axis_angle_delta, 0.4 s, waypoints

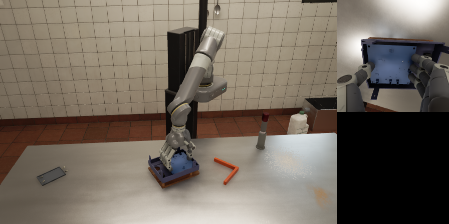R 313 -540 65, -1 -1 -100, -36 -93 1, 95, tips 0 -61 176, 30 57 178, 0 57 178, -30 57 178. Base. Camera 982 -1346 883, -59 66 -47, 75 66 -2

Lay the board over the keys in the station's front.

position: 0.0 0.0 -0.2; rotation: 0.85 0.52 0.14 0.1; gripper: 10.0; thumb: 0.0 -0.1 0.0; index: 0.0 0.4 0.0; middle: 0.0 0.4 0.0; ring: 0.0 0.3 0.0
base: 0.0 0.0 0.0
